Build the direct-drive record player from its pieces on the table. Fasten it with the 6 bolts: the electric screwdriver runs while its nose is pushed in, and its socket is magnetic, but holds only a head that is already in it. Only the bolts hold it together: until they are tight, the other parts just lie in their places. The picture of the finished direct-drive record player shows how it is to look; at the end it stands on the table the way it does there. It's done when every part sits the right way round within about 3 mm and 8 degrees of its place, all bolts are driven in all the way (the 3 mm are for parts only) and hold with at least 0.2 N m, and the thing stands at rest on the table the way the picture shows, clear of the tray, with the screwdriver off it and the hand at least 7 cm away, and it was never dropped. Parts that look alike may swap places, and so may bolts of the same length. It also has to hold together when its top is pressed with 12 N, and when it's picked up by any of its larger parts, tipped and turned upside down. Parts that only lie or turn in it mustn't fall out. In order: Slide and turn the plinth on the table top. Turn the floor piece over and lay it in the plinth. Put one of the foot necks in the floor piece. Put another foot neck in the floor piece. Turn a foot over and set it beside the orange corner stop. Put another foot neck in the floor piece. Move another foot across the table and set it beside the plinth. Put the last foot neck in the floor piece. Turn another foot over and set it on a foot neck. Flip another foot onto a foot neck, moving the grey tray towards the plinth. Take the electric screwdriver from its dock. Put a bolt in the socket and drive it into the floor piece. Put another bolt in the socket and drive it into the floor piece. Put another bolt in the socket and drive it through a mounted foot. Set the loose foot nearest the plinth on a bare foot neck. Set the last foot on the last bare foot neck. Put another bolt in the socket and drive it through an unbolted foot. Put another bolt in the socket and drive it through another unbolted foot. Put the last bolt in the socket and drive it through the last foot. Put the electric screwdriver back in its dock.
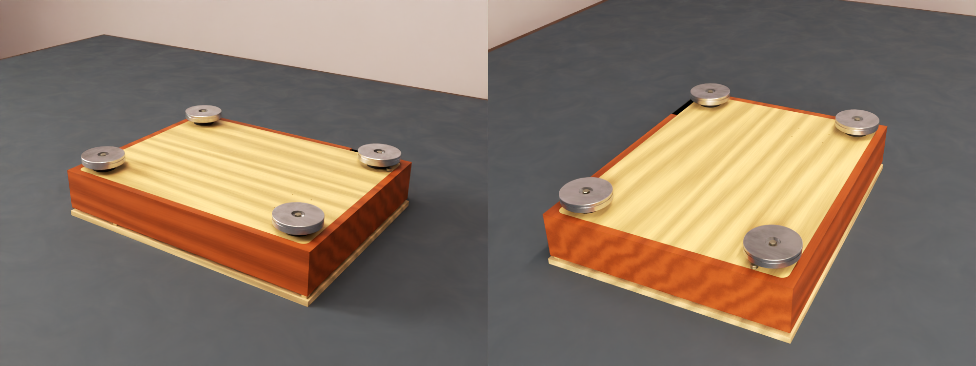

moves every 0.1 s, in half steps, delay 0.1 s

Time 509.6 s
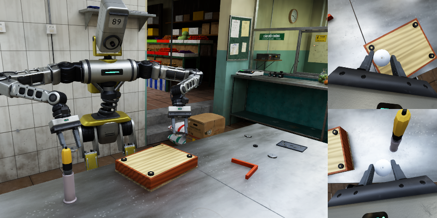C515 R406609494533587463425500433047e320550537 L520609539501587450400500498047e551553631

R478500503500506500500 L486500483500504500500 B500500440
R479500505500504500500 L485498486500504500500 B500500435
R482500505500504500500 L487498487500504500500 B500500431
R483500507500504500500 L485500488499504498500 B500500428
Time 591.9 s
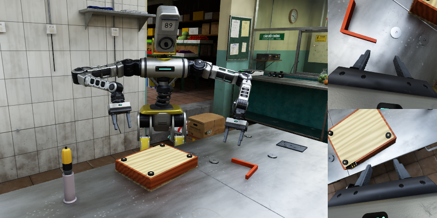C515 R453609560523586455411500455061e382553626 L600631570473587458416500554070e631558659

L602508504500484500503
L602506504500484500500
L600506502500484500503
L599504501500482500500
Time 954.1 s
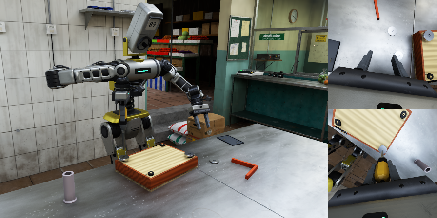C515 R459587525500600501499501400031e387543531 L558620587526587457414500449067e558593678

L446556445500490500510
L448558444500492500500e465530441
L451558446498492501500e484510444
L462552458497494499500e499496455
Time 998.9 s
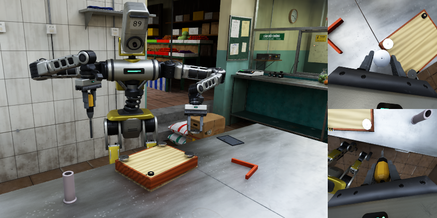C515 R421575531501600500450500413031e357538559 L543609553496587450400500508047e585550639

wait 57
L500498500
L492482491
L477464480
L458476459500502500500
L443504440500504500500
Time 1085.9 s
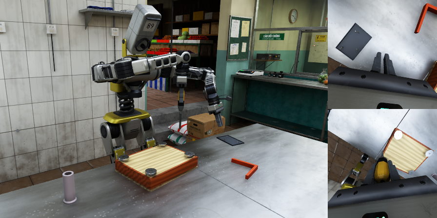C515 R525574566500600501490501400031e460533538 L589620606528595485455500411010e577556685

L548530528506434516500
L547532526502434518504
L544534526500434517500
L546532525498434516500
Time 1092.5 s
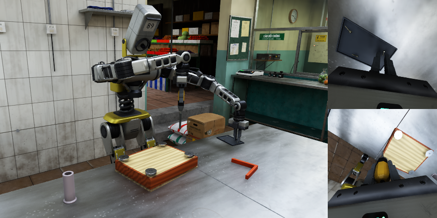C515 R525574566500600501490501400031e460533538 L617648620500600500570500429013e576567674

L502514499
L500506500
hold
L500504500500500500488
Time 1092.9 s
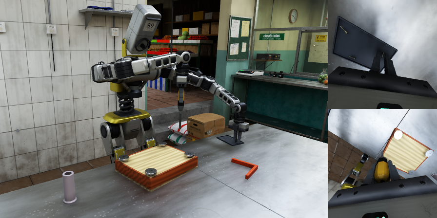C515 R525574566500600501490501400031e460533538 L617649620500600500570500429013e576568673

hold
hold
hold
hold
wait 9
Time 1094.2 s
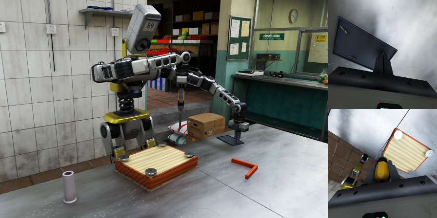C515 R525574566500600501490501400031e460533538 L617649620500600500570500429002e576568673

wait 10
L493490497
L487462492
L482446488500518500500
L478458486502544499500
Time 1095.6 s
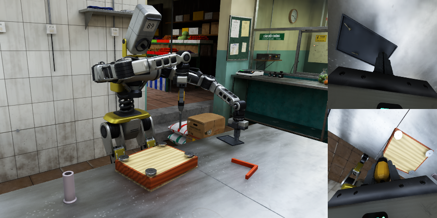C515 R525574566500600501490501400031e460533538 L615643619501600500566500425002e577565676

L474474483502562499500e504482502
L473482482500568500500
L469484480500570500500
L463488477501570497500
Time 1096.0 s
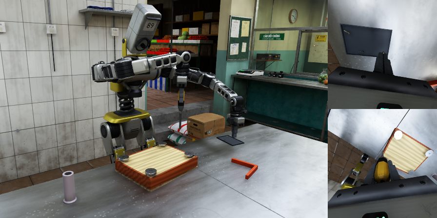C515 R525574566500600501490501400031e460533538 L609638615501600500523500403002e577562676

L462490475501568497500
L464492479499568496500
L467494479498568494500
L467494479498568494500
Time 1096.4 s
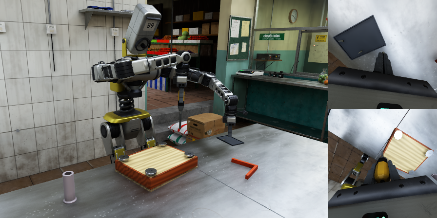C515 R525574566500600501490501400031e460533538 L601636610505600499471500404002e577561677

L466492475498568494500
L463492474496568493500
L460494474493568493500
R500498500 L460496474490566492500
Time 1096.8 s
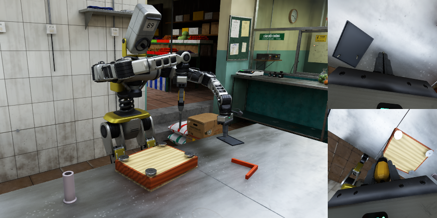C515 R525574566500600501490501400031e460533538 L593635604508599492427500432002e577561677

L458494470488566493500e502492506
L457492469487566495500
L455490465484566494500
L452490465481566496500
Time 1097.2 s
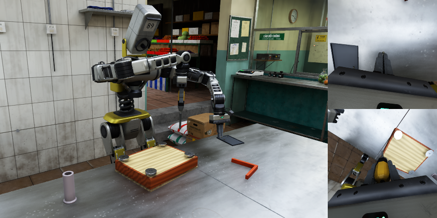C515 R525574566500600501490501400031e460533538 L583633597506598479403500475002e577560678

L448490463477566498500
L447490461477564501500
L443488461473562503500
L435484462470562508500
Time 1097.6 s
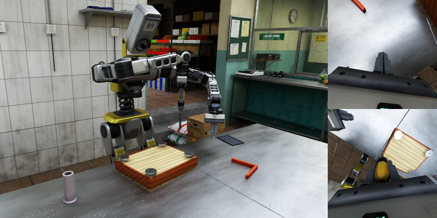C515 R525574566500600501490501400031e460533538 L571631589491592462403500524002e577561679

L430482460466560514500
L430484460465556519500
L427484460464552525500
L420480457462550530500
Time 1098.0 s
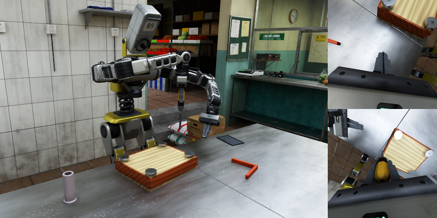C515 R525574566500600501490501400031e460533538 L556627580460577450422499562002e576566677

L415476456460544537500
L415474456460536544500
L420472457460526548500
L426470458463518549500
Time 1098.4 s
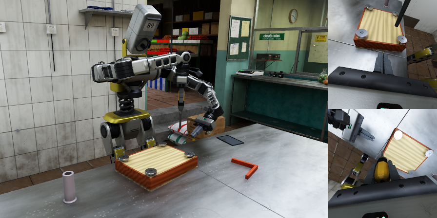C515 R525574566500600501490501400031e460533538 L538622571426543448442499581002e571580669

L438474465469510543500
L454482475476506533500
L474490486486502522500
L491496494494500509500
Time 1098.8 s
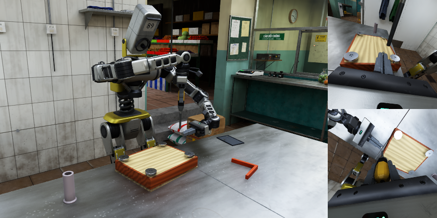C515 R525574566500600501490501400031e460533538 L527617565416512447447500585002e563591663

hold
hold
hold
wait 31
R506504498
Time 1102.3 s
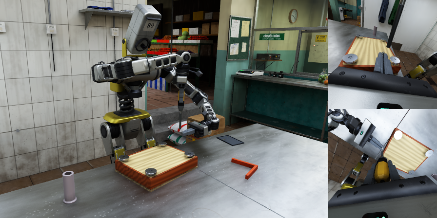C515 R525574566500600501490501400031e460533538 L527617565416512447446500584002e563591663

R509510496
R512512497
R511508498
R506504498
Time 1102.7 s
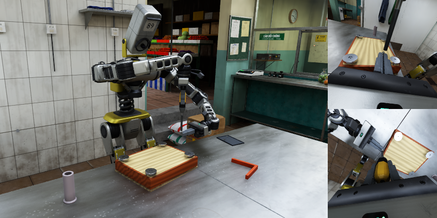C515 R528577565500600501490501400031e462534539 L527617565416512447446500584002e563591663

hold
hold
hold
hold
R500498500
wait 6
R500500500
R500502500
R501504502
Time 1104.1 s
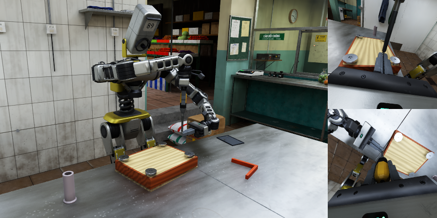C515 R528577565500600501490501400031e462534539 L527617565416512447446500584002e563591663

R501504502
R500504500
R500506500
R499508498
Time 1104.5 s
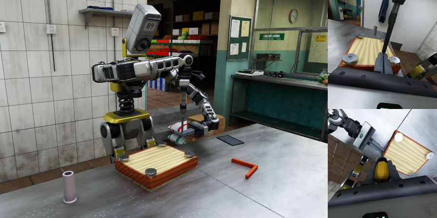C515 R528578565500600501490501400031e462535539 L527618565416512447446500584002e563591663

R500508500
R500508500
R500508500
hold
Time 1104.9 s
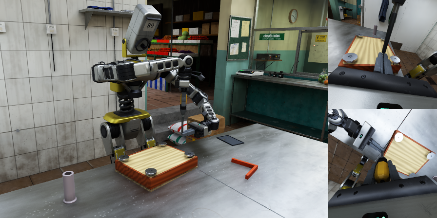C515 R528579565500600501490501400031e462535539 L528618565416513447446500584002e563591663

hold
R498506501
R498504501
R500500500
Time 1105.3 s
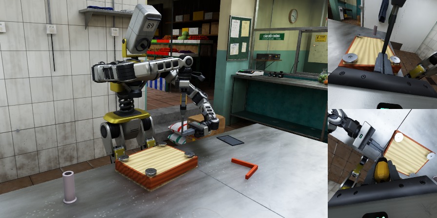C515 R528579565500600500490500400031e462535539 L527618565416512447446500584002e563591662

R500496500
L500496500
hold
hold
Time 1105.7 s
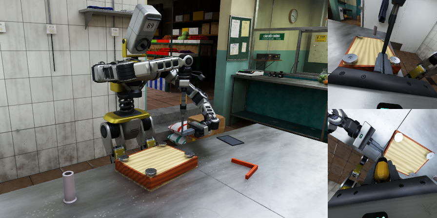C515 R528579565500600500490500400031e462535539 L527617565416512447446500584002e563591663

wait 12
L498498501498500501514
L498498501498500501512
L500500500
hold
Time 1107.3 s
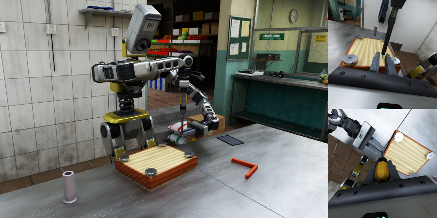C515 R528579565500600501490501400031e462535539 L527617565416511447446500584014e563591663

hold
hold
hold
R500490500
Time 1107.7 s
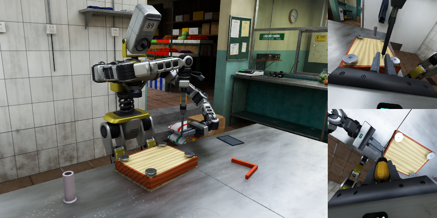C515 R528579565500600501490501400031e462535539 L527617565416511447446500584014e563591663

R500480500
R500470500
R498466501
R498474501
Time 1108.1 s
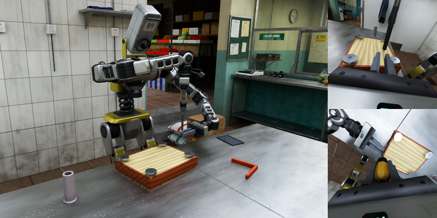C515 R528574565500600501490501400031e462532539 L527617565416511447446500584014e563591663

R500488500
hold
R500498500
hold
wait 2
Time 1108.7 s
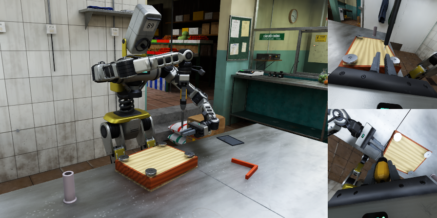C515 R528572565500600501490501400031e462532539 L527617565416511447446500584014e563591663

hold
hold
hold
hold
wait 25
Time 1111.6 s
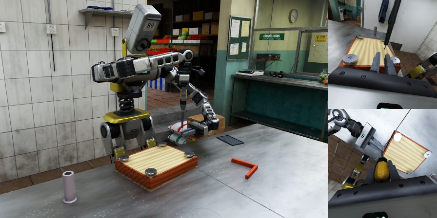C515 R528572565500600501490501400031e462532539 L527617565416511447446500584014e563591663

hold
hold
hold
hold
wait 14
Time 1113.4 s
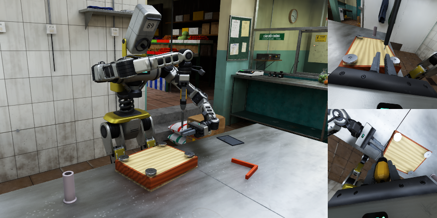C515 R528572565500600501490501400031e462532539 L527617565416511447446500584014e563591663

hold
hold
hold
hold
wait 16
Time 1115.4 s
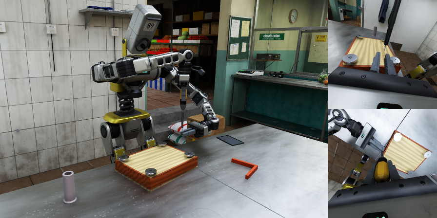C515 R528572565500600501490501400031e462532539 L527617565416511447446500584014e563591663

hold
hold
hold
hold
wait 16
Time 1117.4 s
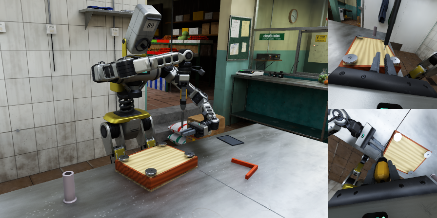C515 R528572565500600501490501400031e462532539 L527617565416511447446500584014e563591663

hold
hold
hold
hold
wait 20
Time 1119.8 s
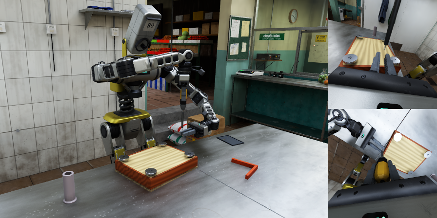C515 R528572565500600501490501400031e462532539 L527617565416511447446500584014e563591663

hold
hold
hold
hold
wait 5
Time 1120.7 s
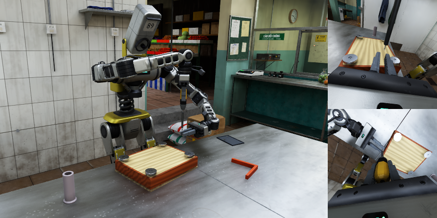C515 R528572565500600501490501400031e462532539 L527617565416511447446500584014e563591663

hold
hold
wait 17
R502506484500494500500 L518498512
R505516465500486500500 L543496531502500499500
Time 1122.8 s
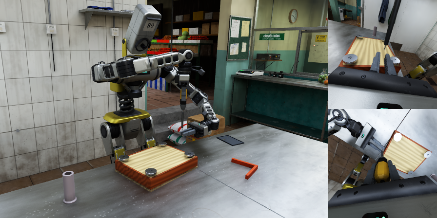C515 R528572565500600501491501400031e462532539 L528617565416511447447500585014e563591663

R510526443500480500500 L558502543512500485500e530462533
R512532429500476500500 L557512546523500465504
R512536422500474500500 L557520549532498452500
R511538423500474500500 L559526552535496445497
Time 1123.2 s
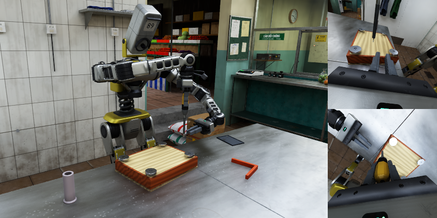C515 R530579551500600501507501400031e460536538 L540619574420532449446500584018e571580671

R509536434497476499500 L561526555537494444500
R505534451497480499500 L561524558540492444500
R504530471500486500500 L560524561541490446500
R503524486 L564526563541488446500
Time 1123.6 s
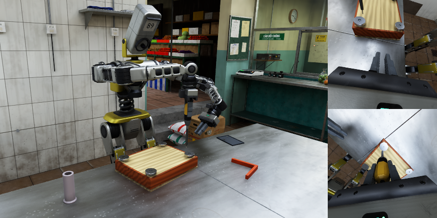C515 R532587538500600500523500403031e460540537 L553624586445574461442500581015e576566678

R501514494 L567524568542484448500
L570518571542480452505
L573516579544474454500
R501498502 L575518582544470458497
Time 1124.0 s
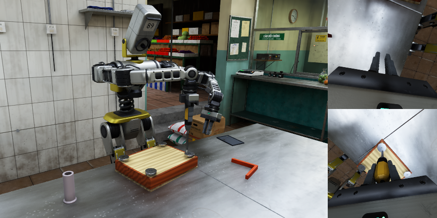C515 R532590537500600500525500403031e460541537 L568629601482597483431500572020e577560681

L576518584543464464500
L574518585544458468500e503492493
L573516586542454476500
L571514584537450483500
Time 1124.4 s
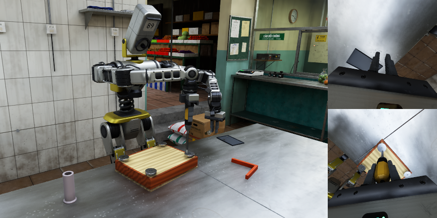C515 R532590537500600500525500403031e460541537 L584633620509599514413500550017e578558681

L569514584529446490500
L566514583523442494500
L561520580518440498504
L555530571512440499500
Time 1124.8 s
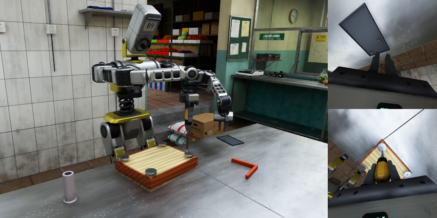C515 R532590537500600500525500403031e460541537 L600636638504593537400500509017e577559682

L542538551504456499497
L525544529502480499500
L511532512
L502514503500500500500
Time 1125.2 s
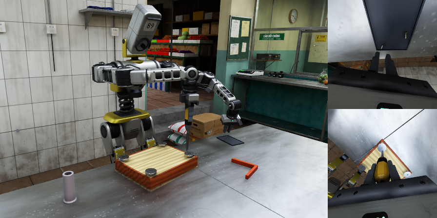C515 R532590537500600500525500403031e460541537 L607644648493591541402500483018e577563680

hold
hold
hold
hold
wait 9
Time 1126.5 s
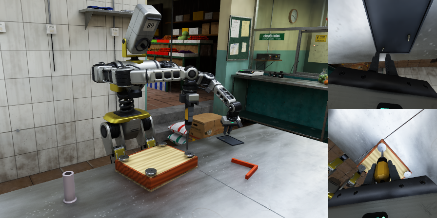C515 R532590537500600500525500403031e461541537 L607645648493591540402500483018e577563680

hold
hold
hold
hold
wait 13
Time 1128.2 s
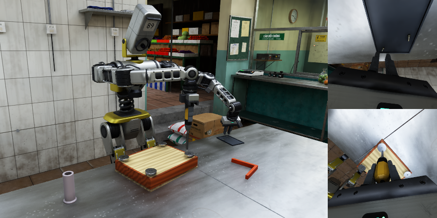C515 R532590537500600500525500403031e460541537 L607645648493591540402500483018e577563680

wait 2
R501500502
R508504502
R514506503
R513506505
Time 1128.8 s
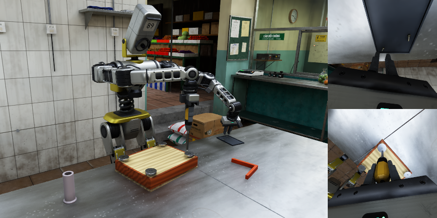C515 R533591537500600501525501403031e462542538 L607645648493591540402500483018e577563680

R509504503499500498500
hold
hold
hold
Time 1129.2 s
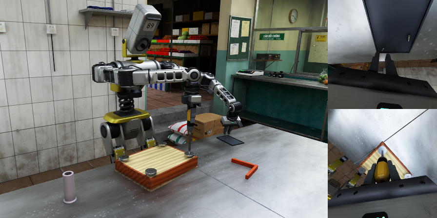C515 R535592538501600500525500403031e463542539 L607645648493591540402500483018e577563680

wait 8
R501500502
R501502502
R501502502
R501502502
